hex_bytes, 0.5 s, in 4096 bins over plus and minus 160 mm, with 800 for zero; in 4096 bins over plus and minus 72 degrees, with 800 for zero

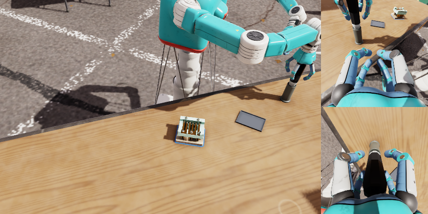R 597 766 934, 2 100 0, -72 1 -70, 61, tips 0 -37 123, 38 0 123, 0 37 123, -38 0 123. L 602 778 1123, -42 45 -79, -69 -72 -4, 20, tips 0 17 123, 17 0 123, 0 -17 123, -17 0 123. Base. Camera 922, 1 72 69, 100 -1 0

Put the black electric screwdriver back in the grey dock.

8087ED52080080080082D800800800800800800800800800800800800800800800800800800D72800800800800800800800800800800800800800800800
